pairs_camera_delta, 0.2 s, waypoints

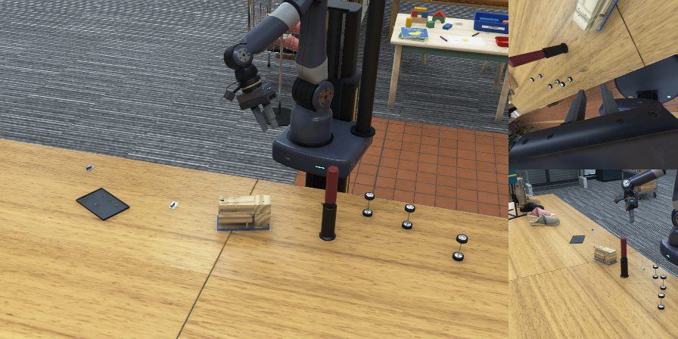R 45 -131 1893, 41 88 24, -73 16 66, 28. Base. Camera 1120, 1 -85 -53

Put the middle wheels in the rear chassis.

position x=+44 y=+35 z=-5 rotation rx=-7.3 ry=+7.1 rz=-6.9 grip=-4
